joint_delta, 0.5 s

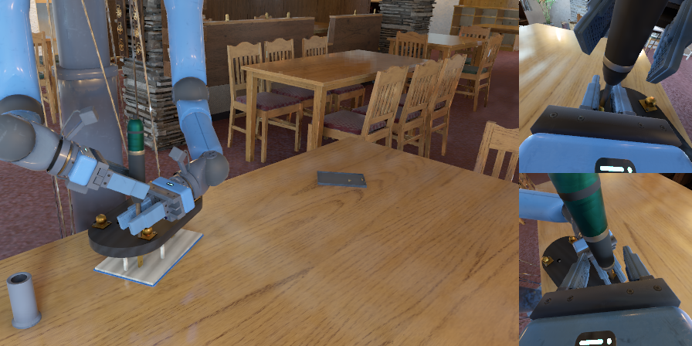R joints 12 9 97 61 -100 98, 513 -112 212, 15 85 -50, 99 -14 6, 62. L joints -20 11 69 81 -54 85, 524 -131 140, 25 -94 -21, -97 -25 -2, 23. Torso joints 724. Base. Camera 1291 -403 573, -74 55 -38, 58 81 3

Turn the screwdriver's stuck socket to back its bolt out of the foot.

R499499500500501500500 L532610348480303405500 B500500500
